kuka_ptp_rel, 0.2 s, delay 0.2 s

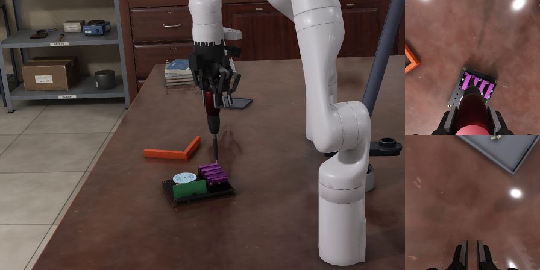R joints -14 39 30 110 -25 55 -20, 355 -503 829, -18 22 -96, -97 -21 14, 11. L joints 70 24 28 91 -12 68 -84, 348 -21 999, 0 0 -100, -71 71 0, 37. Camera 175 1571 1524, 12 -92 -36, -99 -10 -7

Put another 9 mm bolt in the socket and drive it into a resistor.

R: PTP_REL {A1 0.32, A2 0.41, A3 4.10, A4 1.12, A5 -3.41, A6 -2.20, A7 -8.99}
L: GRIP(0.0)
